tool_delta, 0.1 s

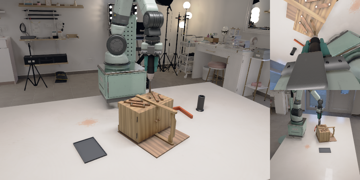R 82 251 962, 0 100 0, -98 0 19, 35. Camera 549, 1 35 94, 100 -2 0

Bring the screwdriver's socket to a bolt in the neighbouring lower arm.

R500500502500500500465
